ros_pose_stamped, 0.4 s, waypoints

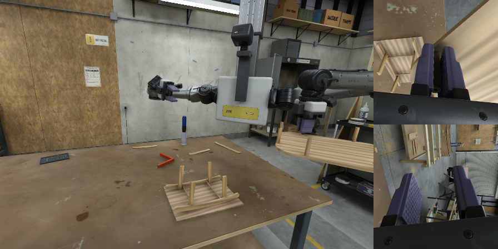R 417 -264 440, 41 87 -26, 8 25 97, 40. L 407 286 352, -2 0 -100, 88 48 -1, 10. Base. Camera 1159 167 519, -87 -42 -25, -44 90 3
right_pose: {position: {x: 0.4167, y: -0.2637, z: 0.4402}, orientation: {x: 0.161, y: 0.777, z: 0.592, w: 0.141}}
right_gripper: {position: 0.0400}
left_pose: {position: {x: 0.4066, y: 0.2859, z: 0.3524}, orientation: {x: -0.508, y: -0.861, z: 0.003, w: 0.009}}
left_gripper: {position: 0.0096}
base: {forward: 0.0000, left: 0.0000, turn_left: 0.000}

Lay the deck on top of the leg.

right_pose: {position: {x: 0.4569, y: -0.2964, z: 0.3639}, orientation: {x: 0.160, y: 0.727, z: 0.650, w: 0.153}}
left_pose: {position: {x: 0.4183, y: 0.1919, z: 0.3460}, orientation: {x: -0.577, y: -0.817, z: -0.001, w: 0.006}}
left_gripper: {position: 0.0000}
base: {forward: -0.0001, left: 0.0001, turn_left: 0.000}
